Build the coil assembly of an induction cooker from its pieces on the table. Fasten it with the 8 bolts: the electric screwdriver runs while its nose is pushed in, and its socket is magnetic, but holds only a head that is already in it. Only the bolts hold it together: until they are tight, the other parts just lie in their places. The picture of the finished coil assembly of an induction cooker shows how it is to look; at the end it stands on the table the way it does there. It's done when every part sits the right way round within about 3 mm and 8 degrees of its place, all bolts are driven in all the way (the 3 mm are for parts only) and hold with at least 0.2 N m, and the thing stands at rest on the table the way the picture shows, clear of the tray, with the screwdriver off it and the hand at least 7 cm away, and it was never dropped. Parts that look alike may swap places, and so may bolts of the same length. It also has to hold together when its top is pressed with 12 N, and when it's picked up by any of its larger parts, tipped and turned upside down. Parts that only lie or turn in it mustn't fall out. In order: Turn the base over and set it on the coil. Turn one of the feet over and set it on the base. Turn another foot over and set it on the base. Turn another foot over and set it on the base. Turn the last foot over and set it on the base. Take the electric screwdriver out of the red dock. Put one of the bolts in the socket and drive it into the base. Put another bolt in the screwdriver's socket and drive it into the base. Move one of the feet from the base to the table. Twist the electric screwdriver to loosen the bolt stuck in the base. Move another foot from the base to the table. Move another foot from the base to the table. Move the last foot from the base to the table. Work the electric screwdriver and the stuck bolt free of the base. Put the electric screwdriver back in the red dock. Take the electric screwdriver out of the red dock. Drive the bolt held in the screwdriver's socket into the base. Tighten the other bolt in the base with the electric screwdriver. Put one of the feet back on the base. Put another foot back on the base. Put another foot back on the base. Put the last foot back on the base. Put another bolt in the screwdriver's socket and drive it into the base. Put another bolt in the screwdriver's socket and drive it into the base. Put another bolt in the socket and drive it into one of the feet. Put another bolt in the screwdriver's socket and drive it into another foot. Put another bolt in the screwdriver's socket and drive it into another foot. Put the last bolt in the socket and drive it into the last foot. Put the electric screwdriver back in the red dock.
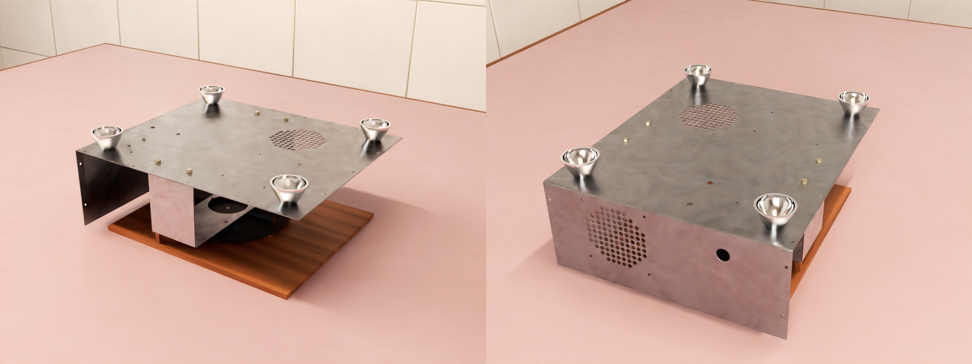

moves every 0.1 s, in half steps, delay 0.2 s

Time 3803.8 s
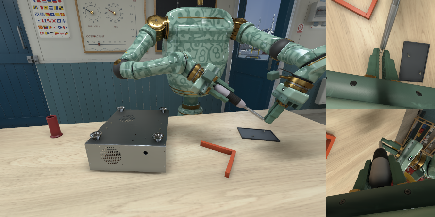C521 R561540382581553474558434547032e454520431 L592560372463592511530500595010e634501434

R497496502
R489490504 L505494501498502501500
R475484505500500500500 L511490503497508499500
R458480504502502503500 L512494504493516500500
R441482498505502509500 L508500509490524499500
R425488487509502515500 L504504511488530500500
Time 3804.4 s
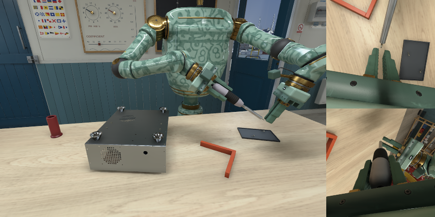C521 R556537382580554473560434546032e450517433 L594559372464593511537503593010e636501434

R413490475512504521500 L504506511486534499500
R406486472513506522500 L504510511486534499500
R402480472514506524500 L503510512488532500500
R403476474514506524500 L501508513488532500500
R403476474513506522500 L500508512487534498500
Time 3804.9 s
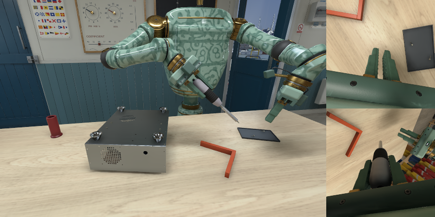C521 R532534376567571478573443537032e439503432 L595561375468594510563513576010e639503437

R403478474512506523500 L502510511487534498500
R400478473512506523500 L501510513487534498500
R399480472512508523500 L501510513489534497500
R395480469512508523500 L501510513490534499500
R396482471511508526500 L501510513490534499500
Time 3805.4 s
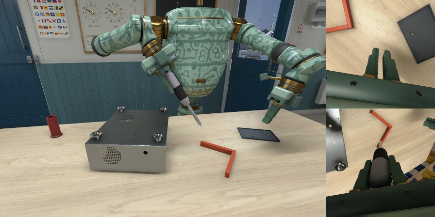C521 R505529369548586484586457526032e433491432 L595564378473596509585520550010e640506439

R396480471511508526500 L503508512490534499500
R397478473510508524500 L503508512489534497500
R397476473510508524500 L504510514489534497500
R399474474510508524500 L502510515490536499500
R400474476510508524500 L501510513490536499500
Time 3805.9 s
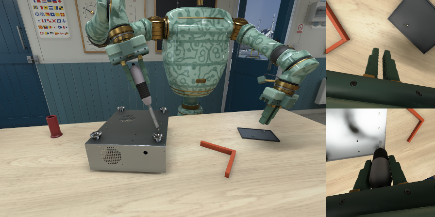C521 R477524360526596492596476516032e432481430 L596567382477597507596521517010e642508441

R405474478508508525500 L501510513492534498500
R411478479507506524500 L501510513492534498500
R426490481507506519500 L501510513492534498500
R445504486505504516500 L500510512492534498500
R471514494 L500510512493534497500
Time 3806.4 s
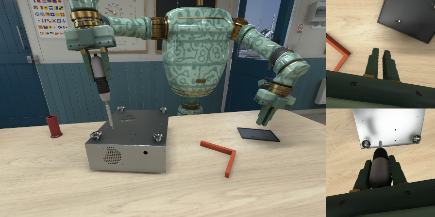C521 R454519354506600498599494509032e436474425 L596570385480598506597520485010e643511444

R490518499 L501510513492536495500
L504510514491536496500
L504508514493536497500
L504508514493534497500
R501498502 L502508515493534497500
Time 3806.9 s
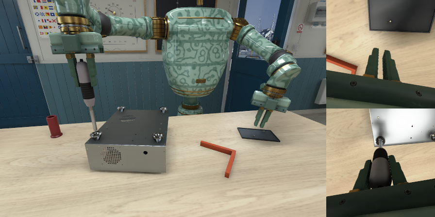C521 R449523353501600500600499508032e437475425 L596573388486599505585514449010e644513445

L502510515493536497500
L503510512496536498500
L503508512496534498500
L503508512495534496500
L502508515495536496500
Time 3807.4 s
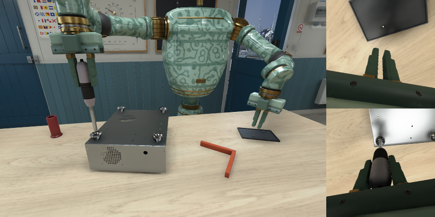C521 R449523353501600500600499508032e437475425 L597576391490599504566510425010e645515447

L502508515495536496500
L503510512495536496500
L503510512495536496500
L503510512498534497500
L502512511498534497500
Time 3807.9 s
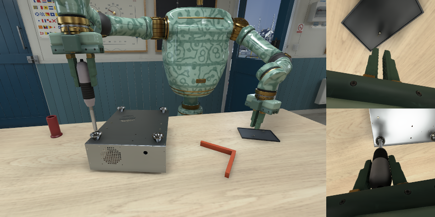C521 R449523353501600500600499508032e437475425 L598578395495600502536504407010e646516449

L500514512497536495500
L501516513497536495500
L501522513498532497500
L502526511498526497500
L501526506499516498500
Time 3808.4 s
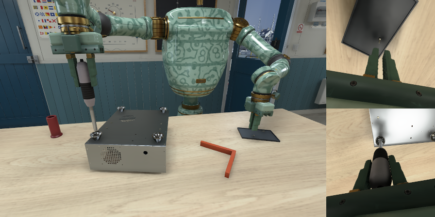C521 R449523353501600500600499508032e437475425 L598583398499600501503501400010e646518451

L500524504
hold
L500502500
hold
hold
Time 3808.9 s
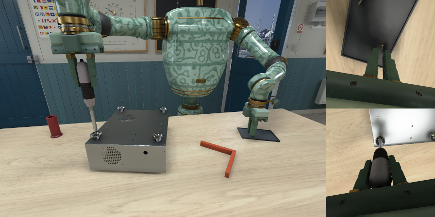C521 R449523353501600500600499508032e437475425 L598588399501600500493500400010e645520452

hold
hold
hold
hold
hold
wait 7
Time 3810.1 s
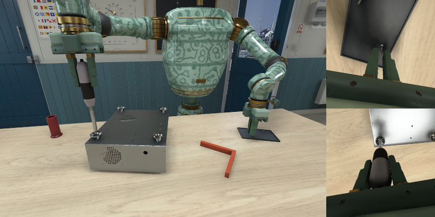C521 R449523353501600500600499508032e437475425 L598588399501600500493500400010e645520452

hold
hold
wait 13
R498500501
R498504501
R498506501
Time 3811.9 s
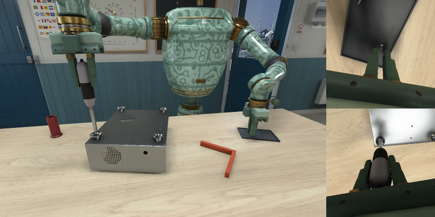C521 R449523353501600500600499508032e437475425 L598588399501600500493500400010e645520452

R498506501
R501506502
R501508502
R501506502
R501502502
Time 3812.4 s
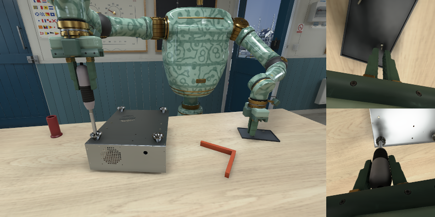C521 R448525353501600500600499508032e437476425 L598588399501600500493500400010e645520452

R501500502
hold
hold
hold
R498498501
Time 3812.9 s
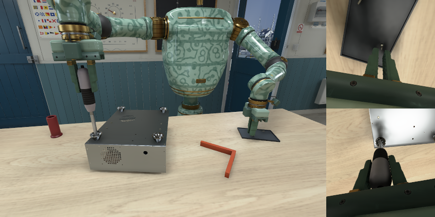C521 R448527353501600500600499508032e437476425 L598588399501600500493500400010e645520452

hold
R501498502
hold
R501500502
hold
hold
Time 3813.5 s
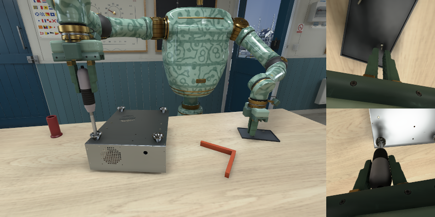C521 R448527353501600500600499508032e437477425 L598588399501600500493500400010e645520452

R501498502
R501500502
hold
R500500500
R500500500
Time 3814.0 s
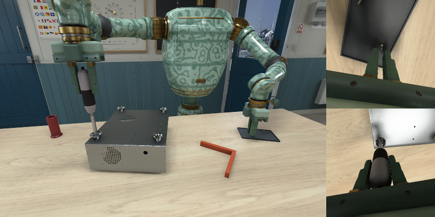C521 R448528353501600500600499508032e437477425 L598588399501600500493500400010e645520452

R501500502
R499500503
R499500503
hold
hold
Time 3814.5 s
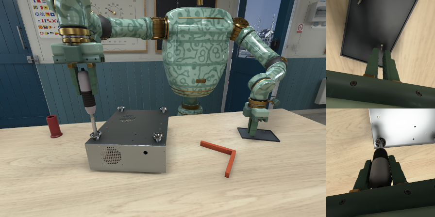C521 R448529353501600500600499508032e437477425 L598588399501600500493500400010e645520452

hold
Re500484500
hold
hold
R500500500
R500504500
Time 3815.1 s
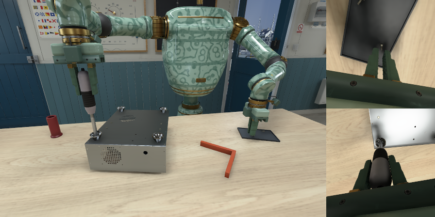C521 R448529353501600500600499508032e437475425 L598588399501600500493500400010e645520452

R501506502
R501508502
hold
R500506500
R500508500
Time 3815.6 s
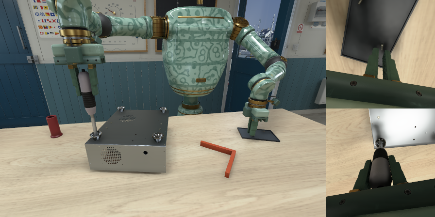C521 R449529353501600499600499508032e437476425 L598588399500600500493500400010e645520452

hold
R498508501500500500500
hold
R500508500
R500508500
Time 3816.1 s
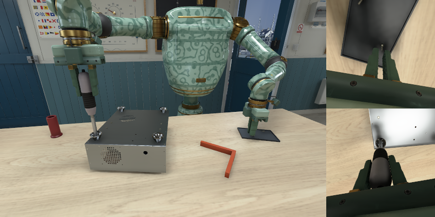C521 R448530353501600500600499508032e437476425 L598588399500600500493500400010e645520452

R498510501
hold
hold
hold
hold
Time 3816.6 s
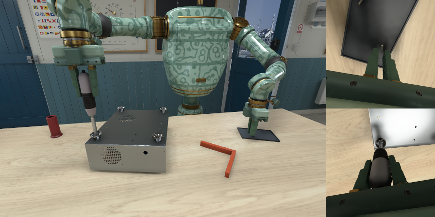C521 R448530353501600500600499508032e437476425 L598588399500600500493500400010e645520452

hold
hold
hold
R500508500
R500510500
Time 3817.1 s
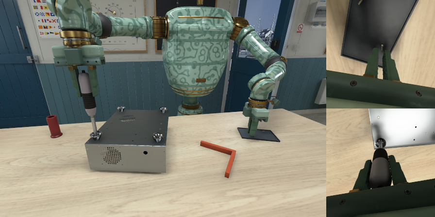C521 R448530353501600500600499508032e437476425 L598588399500600500493500400010e645520452

hold
hold
hold
L500502500
R498510501 L502508499
